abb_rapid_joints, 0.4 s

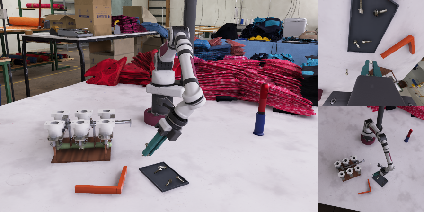R joints -35 59 72 -57 83 -38, 435 151 60, 9 -56 -82, 90 -30 31, 11. Camera 1215 547 495, -87 -40 -30, -43 90 3
MoveAbsJ [-34.8,58.7,72.1,-57.0,82.5,-37.8], vmax, fine, tool0;
g_MoveTo 10.6;

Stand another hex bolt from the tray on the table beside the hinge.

MoveAbsJ [-30.4,48.3,89.2,-49.0,61.2,-6.3], vmax, fine, tool0;
g_MoveTo 0.0;
